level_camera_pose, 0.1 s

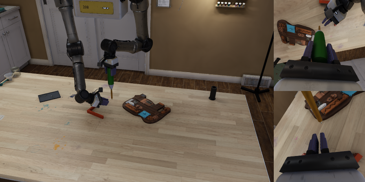R -211 961 1381, 80 49 35, 31 16 -94, 9. L -167 735 1381, -1 100 -1, -77 0 64, 37. Base. Camera 1780, 0 53 85, 100 0 0
R447740595580549535531516406009 L458684595499600499423500564037 B500500500

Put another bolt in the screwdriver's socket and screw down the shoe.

R439739596576555535530518406026 L468684593500600499423501564000
